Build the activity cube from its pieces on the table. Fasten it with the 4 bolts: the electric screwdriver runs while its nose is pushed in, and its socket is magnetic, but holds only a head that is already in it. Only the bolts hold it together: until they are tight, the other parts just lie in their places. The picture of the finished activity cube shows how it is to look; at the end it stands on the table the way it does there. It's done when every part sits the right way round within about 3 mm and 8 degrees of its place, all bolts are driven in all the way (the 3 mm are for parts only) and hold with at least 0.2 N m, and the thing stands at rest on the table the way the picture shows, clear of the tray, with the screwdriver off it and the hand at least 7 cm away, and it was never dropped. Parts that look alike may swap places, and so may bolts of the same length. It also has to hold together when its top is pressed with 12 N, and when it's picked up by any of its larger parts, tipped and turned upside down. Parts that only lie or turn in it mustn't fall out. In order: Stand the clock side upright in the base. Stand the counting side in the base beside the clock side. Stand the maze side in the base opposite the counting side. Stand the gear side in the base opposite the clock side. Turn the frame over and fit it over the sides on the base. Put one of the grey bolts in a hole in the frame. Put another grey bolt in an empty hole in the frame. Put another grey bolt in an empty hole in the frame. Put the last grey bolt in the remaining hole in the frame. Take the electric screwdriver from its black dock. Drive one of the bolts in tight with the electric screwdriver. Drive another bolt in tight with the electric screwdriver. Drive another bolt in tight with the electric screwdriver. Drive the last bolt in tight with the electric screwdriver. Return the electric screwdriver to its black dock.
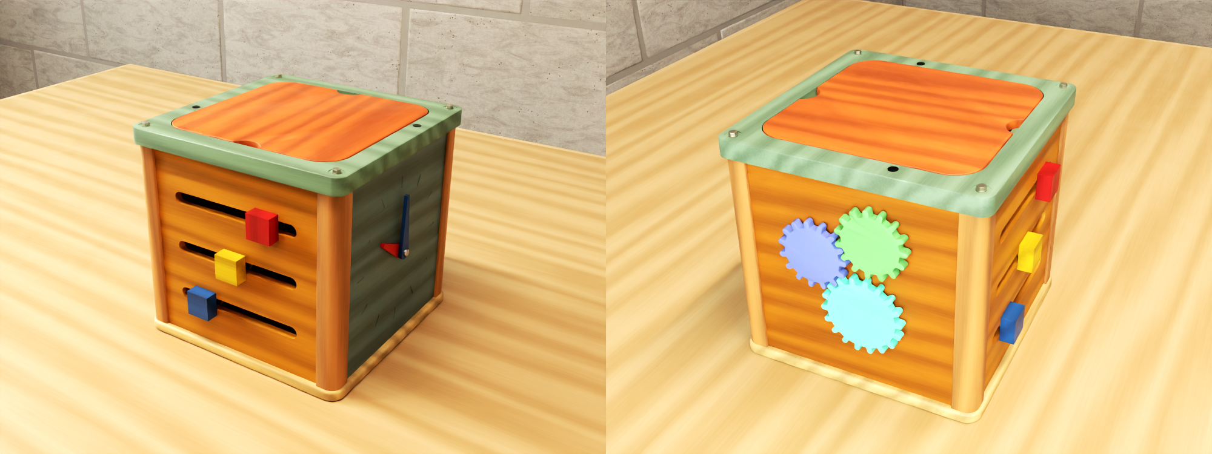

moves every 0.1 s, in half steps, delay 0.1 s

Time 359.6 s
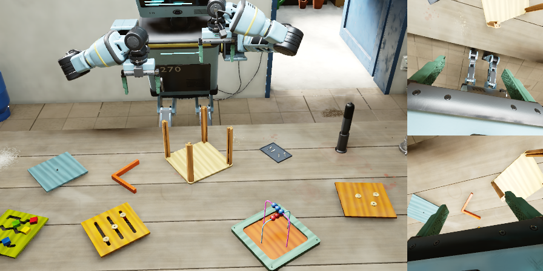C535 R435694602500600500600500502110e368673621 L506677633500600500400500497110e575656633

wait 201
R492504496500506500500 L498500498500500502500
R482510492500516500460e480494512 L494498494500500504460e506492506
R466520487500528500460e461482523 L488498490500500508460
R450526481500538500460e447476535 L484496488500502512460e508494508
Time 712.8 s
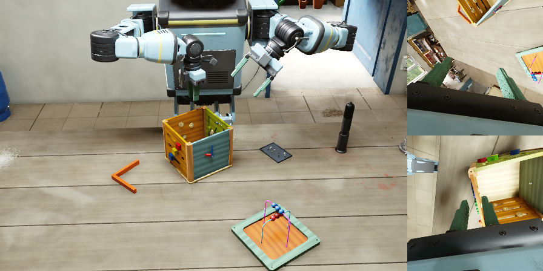C535 R483704608500600500554500416026e410638585 L526662554434571474573552456087e620646614

hold
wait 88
B504504500
B511511500
R504500496 B519519500
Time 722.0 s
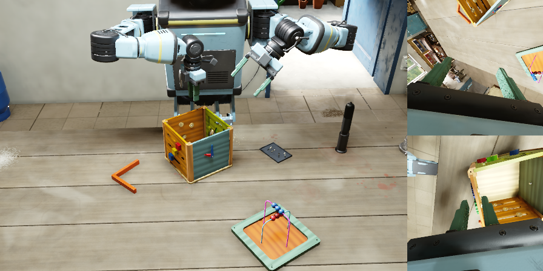C535 R484704607500600499554500416026e411639584 L527662553434571474573552456087e620646614

B525526499
B530530499
B531531499
B530530500
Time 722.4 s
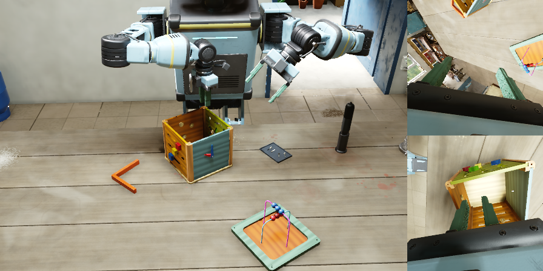C535 R496704595500600500554500416026e421639574 L539663541434571474573552456087e631646603

B527527500
B522522499
B515516499
B508508500
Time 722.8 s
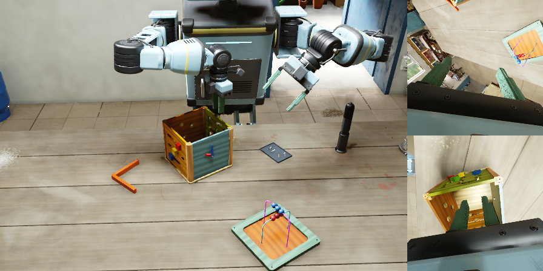C535 R508704584499600500554500416026e434639563 L550663530434571475573552456087e643646591

R496498506500500500500
hold
hold
hold
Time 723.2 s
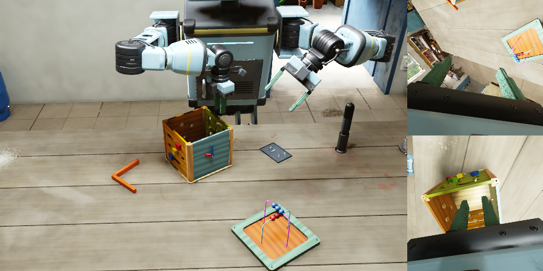C535 R508704584499600500554500416026e436638561 L551662529434571475573552456087e645646589

hold
hold
hold
hold
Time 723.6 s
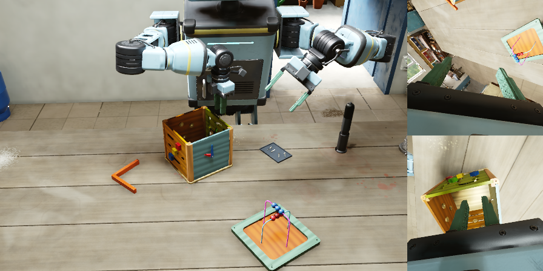C535 R508704584499600500554500416026e436638561 L551662529434571475573552456087e645646589

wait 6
R500498500 L500498500
L500496500
R500498500e500510494 Le500512494
Re500518490 Le500520490
